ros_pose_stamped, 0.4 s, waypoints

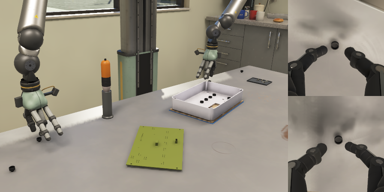R 231 -705 45, 1 1 -100, 98 21 2, 30, tips 0 -25 145, 23 103 129, 0 23 146, -23 103 129. L 165 280 46, 1 -1 -100, -26 97 -1, 29, tips 0 24 145, 23 -101 131, 0 -22 147, -23 -103 129. Base. Camera 1172 -986 514, -73 58 -35, 62 78 1
right_pose: {position: {x: 0.2310, y: -0.7046, z: 0.0446}, orientation: {x: 0.628, y: 0.779, z: 0.007, w: 0.003}}
right_gripper: {position: 0.0301}
right_thumb: {thumb_x: 0.0000, thumb_y: -0.0248, thumb_z: 0.1450}
right_index: {index_x: 0.0230, index_y: 0.1027, index_z: 0.1290}
right_middle: {middle_x: 0.0000, middle_y: 0.0230, middle_z: 0.1464}
right_ring: {ring_x: -0.0230, ring_y: 0.1025, ring_z: 0.1290}
left_pose: {position: {x: 0.1652, y: 0.2797, z: 0.0458}, orientation: {x: -0.129, y: 0.992, z: -0.007, w: 0.002}}
left_gripper: {position: 0.0286}
left_thumb: {thumb_x: 0.0000, thumb_y: 0.0240, thumb_z: 0.1453}
left_index: {index_x: 0.0230, index_y: -0.1006, index_z: 0.1310}
left_middle: {middle_x: 0.0000, middle_y: -0.0223, middle_z: 0.1471}
left_ring: {ring_x: -0.0230, ring_y: -0.1028, ring_z: 0.1288}
base: {forward: 0.0000, left: 0.0000, turn_left: 0.000}

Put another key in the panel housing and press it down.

right_gripper: {position: 0.0302}
right_thumb: {thumb_x: 0.0000, thumb_y: -0.0249, thumb_z: 0.1450}
right_index: {index_x: 0.0230, index_y: 0.1026, index_z: 0.1291}
right_middle: {middle_x: 0.0000, middle_y: 0.0227, middle_z: 0.1463}
right_ring: {ring_x: -0.0230, ring_y: 0.1026, ring_z: 0.1289}
left_pose: {position: {x: 0.1684, y: 0.2784, z: 0.0322}, orientation: {x: -0.129, y: 0.992, z: -0.007, w: 0.002}}
left_gripper: {position: 0.0274}
left_thumb: {thumb_x: 0.0000, thumb_y: 0.0230, thumb_z: 0.1453}
left_index: {index_x: 0.0230, index_y: -0.1036, index_z: 0.1280}
left_middle: {middle_x: 0.0000, middle_y: -0.0213, middle_z: 0.1471}
left_ring: {ring_x: -0.0230, ring_y: -0.1029, ring_z: 0.1287}
base: {forward: 0.0001, left: 0.0000, turn_left: 0.000}
